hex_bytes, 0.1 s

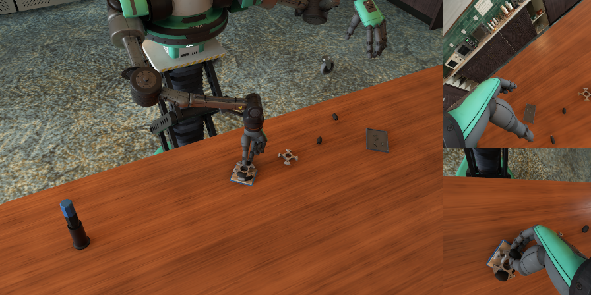R 100 1013 962, -15 81 -57, 29 59 76, 18, tips 15 29 124, 24 61 125, 6 62 125, -10 43 56, -22 42 51. L 442 668 1140, 0 100 0, -44 0 90, 96, tips 15 12 123, 21 -106 124, 4 -106 125, -13 -107 122, -28 -104 102. Base. Camera 1810, 1 70 71, 100 -2 0

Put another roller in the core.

80280E7FE800800800D1680080B80D800800800800800800800800800800800800800800800800800800000800800800800800800800800800800800800800800800800800800
